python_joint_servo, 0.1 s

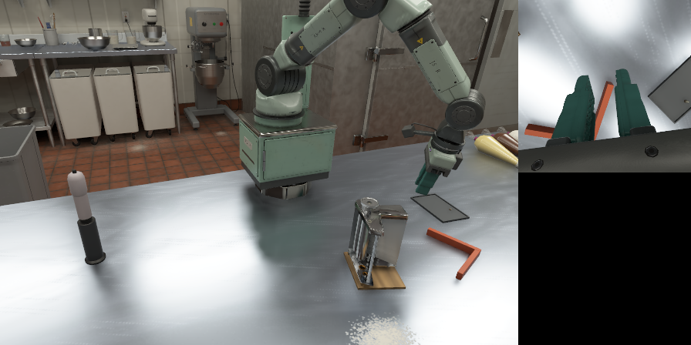R joints -14 47 21 99 -11 50 -13, 386 211 158, -25 -2 -97, -76 62 19, 24. Camera 975 -466 579, -84 32 -44, 35 94 1
arm.servo_j([-0.241, 0.814, 0.371, 1.732, -0.200, 0.869, -0.226])
arm.gripper.move(0.024)

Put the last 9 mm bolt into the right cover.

arm.servo_j([-0.306, 0.860, 0.388, 1.710, -0.260, 0.822, -0.273])
